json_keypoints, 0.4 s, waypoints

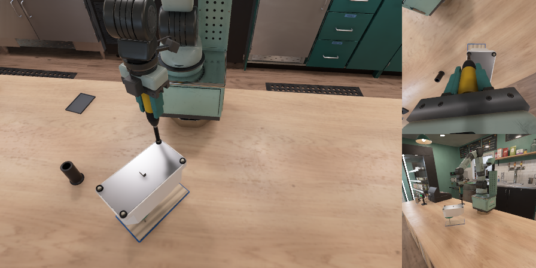R 319 -57 333, 0 0 -100, 44 90 0, 32. Camera 726 97 756, -62 -5 -78, -8 100 1
{"arm": {"points": [319.0, -57.5, 452.9, 307.5, -80.8, 332.9, 330.3, -34.1, 332.9]}}

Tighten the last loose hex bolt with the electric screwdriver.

{"arm": {"points": [318.2, -57.7, 448.2, 314.0, -66.8, 328.2, 322.7, -48.8, 328.2]}}
